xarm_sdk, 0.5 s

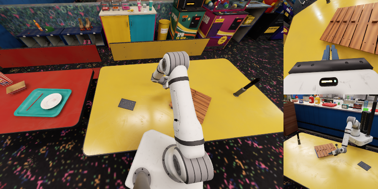R 645 120 101, 39 -74 -55, -92 -27 -28, 6. Base. Head 22 55. Camera -9 177 785, 53 22 -82, 38 -92 0
arm.set_servo_cartesian([644.5, 120.5, 101.0, -152.6, -52.1, -95.9])
arm.set_gripper_position(47)
base.move(0.0, 0.0, 0.0)
head.move(22.4, 54.9)

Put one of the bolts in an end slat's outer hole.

arm.set_servo_cartesian([725.0, 32.0, 84.1, -167.7, -70.6, -76.6])
arm.set_gripper_position(0)
head.move(22.3, 54.9)
